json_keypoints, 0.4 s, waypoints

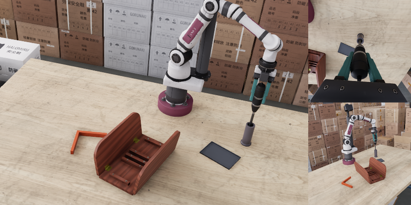R 163 359 245, 12 -2 -99, 7 100 -1, 37. Camera 1606 226 1195, -79 -16 -59, -25 97 7
{"arm": {"points": [148.1, 361.5, 363.6, 160.7, 330.6, 244.9, 164.9, 387.5, 244.2]}}

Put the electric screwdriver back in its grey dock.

{"arm": {"points": [148.4, 361.4, 308.5, 161.4, 335.6, 189.6, 164.9, 383.1, 189.3]}}
